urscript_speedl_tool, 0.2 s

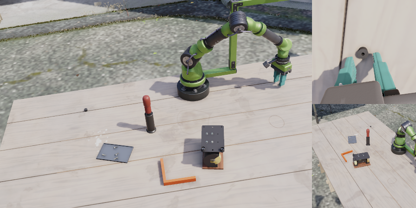R 512 1181 1520, 0 100 0, 47 0 -88, 30. Camera 1210, -7 64 77, 99 11 0

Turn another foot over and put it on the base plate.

speedl(in_tool([0.000, -0.002, 0.023, 0.00, 0.00, 0.00]), a=5)
rq_move(173)
